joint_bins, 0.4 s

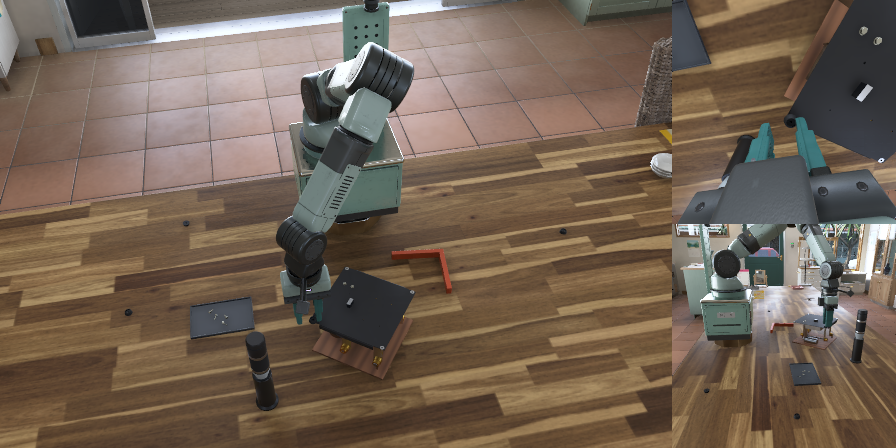R joints -13 50 -40 110 50 40 121, 441 -164 138, 1 0 -100, 0 100 0, 30. Camera 1272 -223 1213, -71 11 -70, 18 98 -3

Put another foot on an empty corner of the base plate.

170 128 133 131 130 123 86 81
